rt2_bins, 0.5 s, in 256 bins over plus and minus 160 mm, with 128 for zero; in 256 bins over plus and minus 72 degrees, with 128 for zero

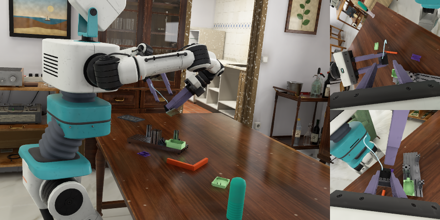R 440 -57 984, -60 36 -72, 78 47 -41, 35. L 434 -3 1027, 1 -69 -72, -62 56 -55, 57. Base. Camera -438 -1248 1292, 57 80 -21, 82 -57 7

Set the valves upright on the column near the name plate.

0 129 130 129 128 129 126 205 128 126 126 128 128 128 142 128 128 128
